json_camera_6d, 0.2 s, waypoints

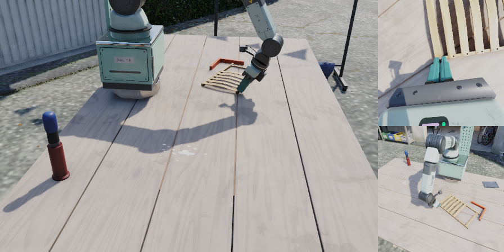R 213 -154 1536, -42 64 64, 51 -42 75, 6. Camera 634, 0 -88 -48
{"arm": {"position": [0.213, -0.154, 1.536], "rotation": [-0.751, -0.643, 0.154, 0.510, -0.415, 0.753], "gripper": 0.006}}

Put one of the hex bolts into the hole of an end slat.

{"arm": {"position": [0.212, -0.152, 1.535], "rotation": [-0.750, -0.645, 0.148, 0.507, -0.417, 0.754], "gripper": 0.004}}
